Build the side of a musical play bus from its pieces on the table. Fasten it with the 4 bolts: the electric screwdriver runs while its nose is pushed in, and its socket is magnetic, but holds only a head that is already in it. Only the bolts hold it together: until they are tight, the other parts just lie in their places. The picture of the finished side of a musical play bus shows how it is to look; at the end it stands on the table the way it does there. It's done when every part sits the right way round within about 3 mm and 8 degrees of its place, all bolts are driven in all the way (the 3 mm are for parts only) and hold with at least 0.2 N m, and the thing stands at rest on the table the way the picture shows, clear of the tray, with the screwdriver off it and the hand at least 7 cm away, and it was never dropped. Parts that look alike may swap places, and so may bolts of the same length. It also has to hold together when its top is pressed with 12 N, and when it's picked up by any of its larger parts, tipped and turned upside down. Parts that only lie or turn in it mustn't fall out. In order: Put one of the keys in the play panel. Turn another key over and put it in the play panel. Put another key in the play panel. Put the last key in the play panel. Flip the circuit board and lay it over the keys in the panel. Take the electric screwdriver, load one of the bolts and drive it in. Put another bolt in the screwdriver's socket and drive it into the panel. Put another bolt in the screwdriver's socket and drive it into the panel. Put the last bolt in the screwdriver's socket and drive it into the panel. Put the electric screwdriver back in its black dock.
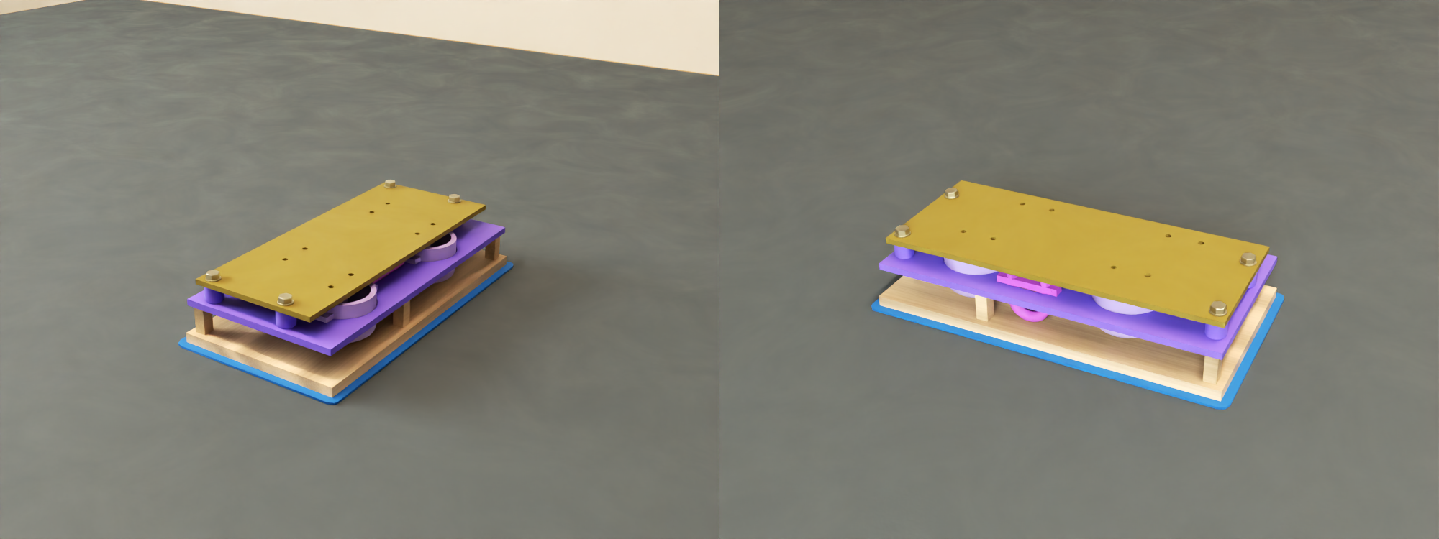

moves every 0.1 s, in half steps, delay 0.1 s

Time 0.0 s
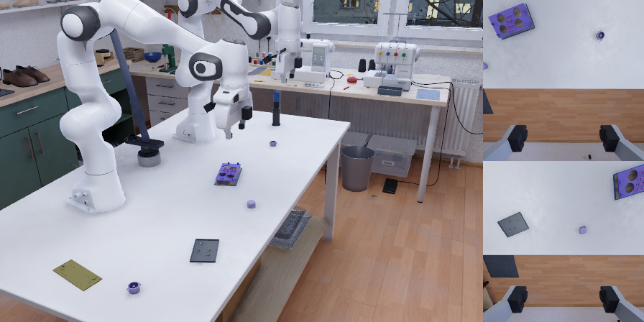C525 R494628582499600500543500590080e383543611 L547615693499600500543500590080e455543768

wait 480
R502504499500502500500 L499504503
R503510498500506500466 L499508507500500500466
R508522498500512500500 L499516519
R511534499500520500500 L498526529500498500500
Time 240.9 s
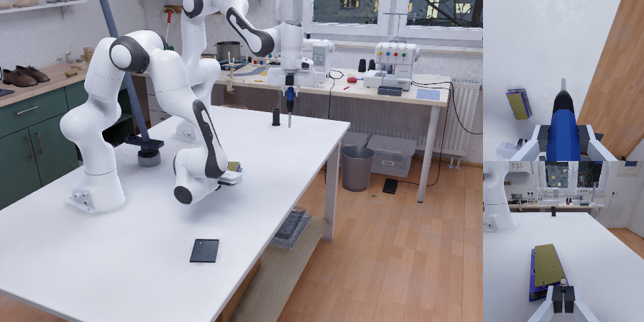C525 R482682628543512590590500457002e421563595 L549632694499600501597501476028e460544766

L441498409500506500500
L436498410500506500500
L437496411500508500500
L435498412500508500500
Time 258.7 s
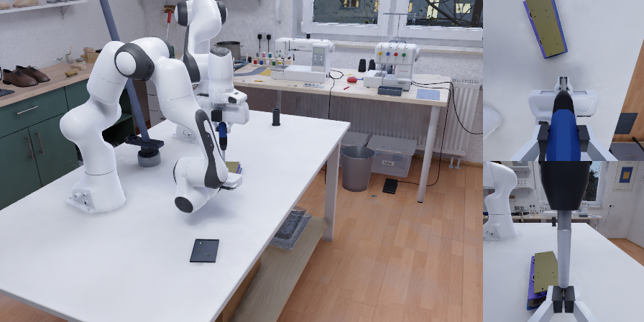C525 R482682628543500590590500457002e426568592 L482644627499600501590501457028e458552738

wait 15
L500500500
L500496500
L500492500
L500484500
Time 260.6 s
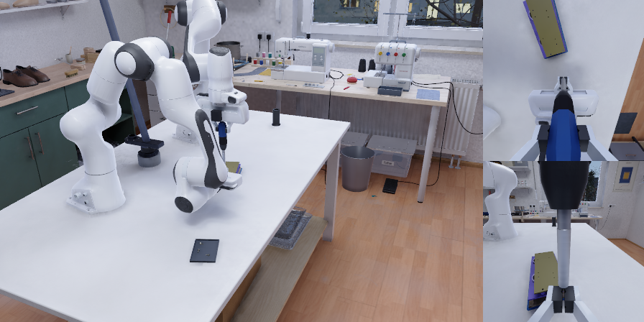C525 R482682628543500590590500457002e425568592 L482644627500600500590500457028e458552738

L502476499
L502476499
L500486500
R500502500 L498494501
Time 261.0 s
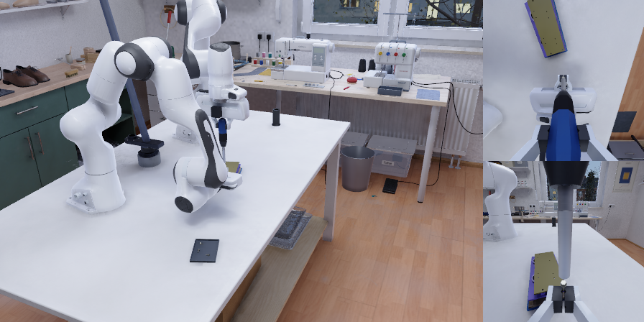C525 R482682628543500590590500457002e425568592 L482640627499600500590501457028e458552739

L500496500
hold
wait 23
R500500500498500501500
R498500501495500503500
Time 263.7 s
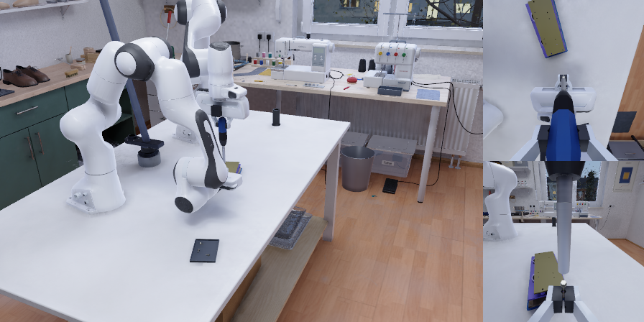C525 R482682628543500590590500457002e426568592 L482639627499600500590501457028e458551739

R500500500493500504500
R499500498493500504500
hold
hold
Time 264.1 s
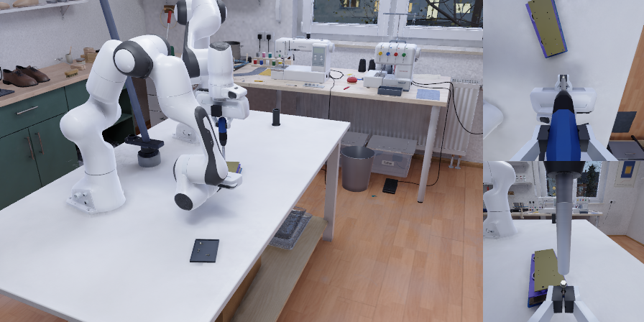C525 R482682628543504590590500457002e424566594 L482639627499600500590501457028e458551739

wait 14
L500502500
L500510500
L498516501
L498516501
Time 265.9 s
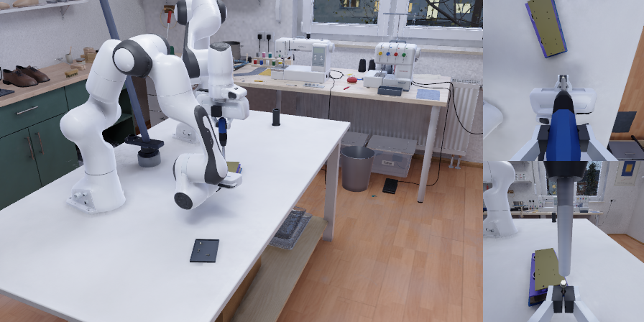C525 R482682628543505590590500457002e424566594 L482640627499600500590501457028e458552739

L500512500
L500508500
L500504500
L500504500
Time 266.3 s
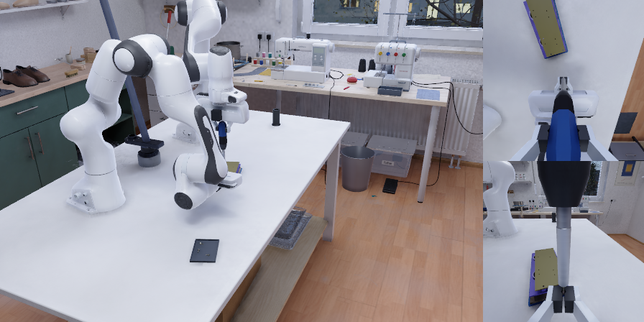C525 R482682628543505590590500457002e424566594 L482644627499600500590501457028e458552738

L500504500
L500506500
L500508500
L500508500
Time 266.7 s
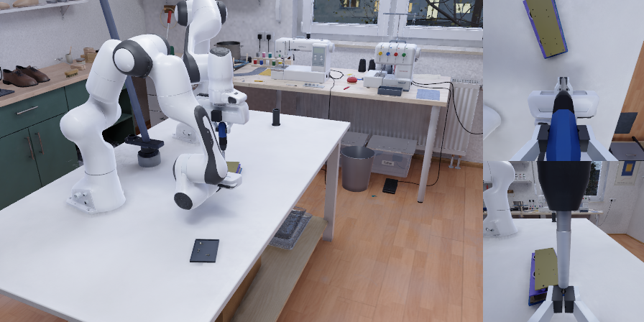C525 R482682628543505590590500457002e424566594 L482644627499600500590501457028e458552738

R501496502 L500508500
hold
hold
hold
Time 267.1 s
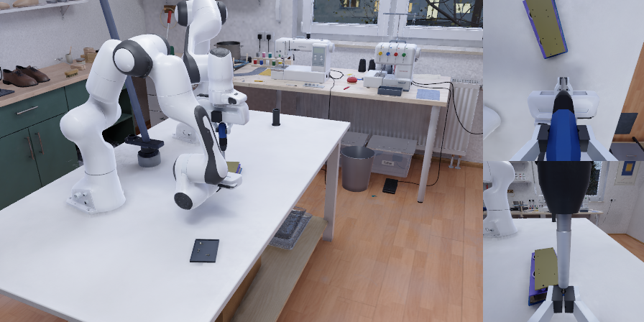C525 R482682628543505590590500457002e424566594 L482645627499600501590501457028e459552737

hold
hold
L500504500
R500498500502500499509 L500502500
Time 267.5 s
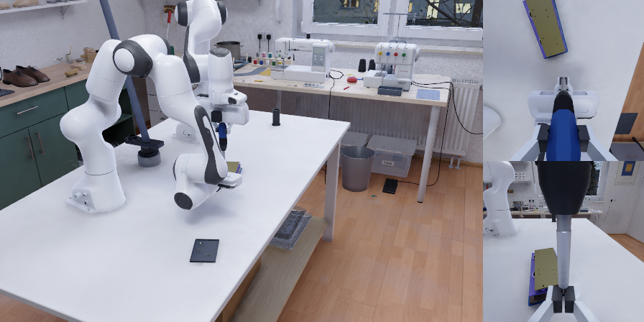C525 R482682628543505590590500457002e424566594 L482645627499600501590501457028e459552738

L501500502
R500498500 L501500502
L500500500
L498500501
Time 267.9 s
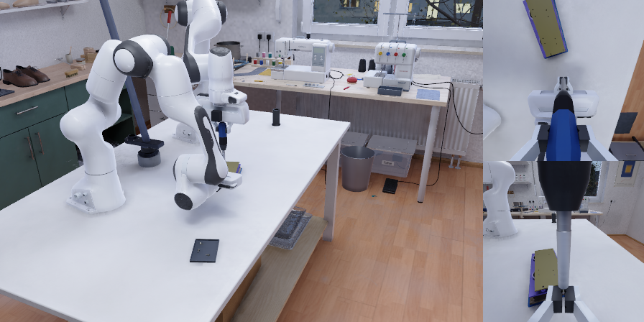C525 R482682628543504590590500457002e424566594 L482644627499600500590501457028e459552738

hold
L500500500
hold
hold
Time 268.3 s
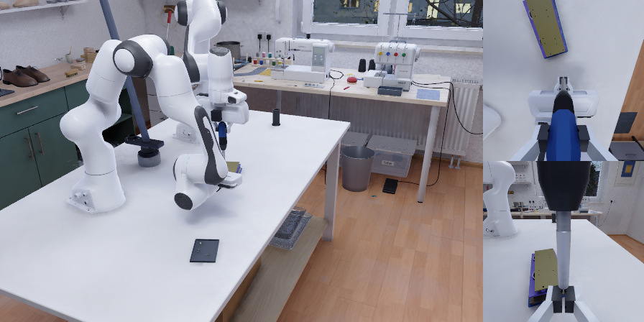C525 R482682628543504590590500457002e424566594 L482644627500600500590501457028e458552738

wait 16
L500498500
L500494500
L500488500
L500480500
L500476500
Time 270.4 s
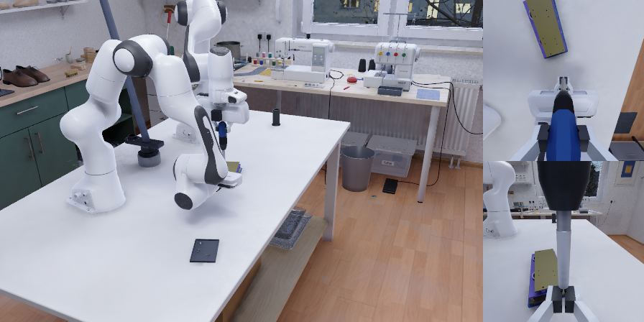C525 R482682628543504590590500457002e424566594 L482643627499600500590501457028e458552738

L499480498
R500502500498500501497 L500488500
hold
R500500500500500500500 L500500500
